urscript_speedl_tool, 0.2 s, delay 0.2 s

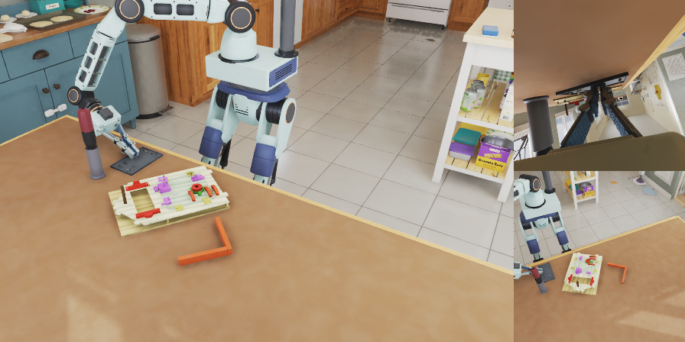R -415 751 1286, 69 46 -55, 63 0 78, 6. Base. Camera 773, 0 54 84, 100 0 0

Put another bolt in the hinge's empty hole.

speedl(in_tool([-0.058, 0.004, -0.012, -0.02, 0.05, -0.25]), a=5)
rq_move(248)
set_base([0.000, 0.000, 0.00])
